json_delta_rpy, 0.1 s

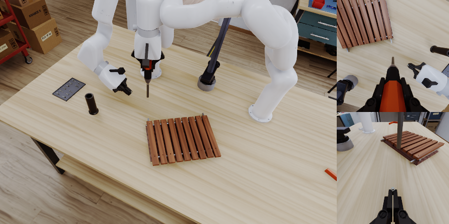R 316 -332 73, -1 85 -53, 100 1 -1, 2. L 329 -205 300, 0 0 -100, 40 -91 0, 31. Camera 958 134 887, -59 -21 -78, -42 90 8

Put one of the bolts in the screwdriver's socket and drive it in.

{"right": {"position": {"x": 3.4, "y": 20.7, "z": 0.3}, "rotation": {"roll": 4.0, "pitch": -0.3, "yaw": 0.1}, "grip": 0.00}, "left": {"position": {"x": -0.1, "y": 0.0, "z": 0.0}, "grip": 0.00}}
